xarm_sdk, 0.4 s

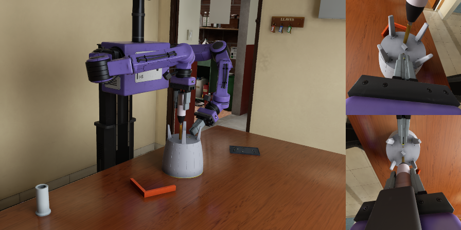R 463 -169 288, 0 -1 -100, 100 2 0, 35. L 476 -94 165, -14 -81 -57, -99 17 0, 2. Base. Camera 1288 -1297 619, -59 77 -26, 79 62 4
right.set_servo_cartesian([463.0, -168.5, 287.5, 179.8, 0.3, 91.1])
right.set_gripper_position(320)
left.set_servo_cartesian([476.2, -93.6, 164.7, 179.6, -55.2, -99.4])
left.set_gripper_position(18)
base.move(0.0, 0.0, 0.0)

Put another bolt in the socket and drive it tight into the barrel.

right.set_servo_cartesian([463.2, -168.6, 283.5, 180.0, 0.3, 91.1])
right.set_gripper_position(231)
left.set_servo_cartesian([476.6, -93.7, 164.4, 179.6, -55.2, -99.3])
left.set_gripper_position(54)
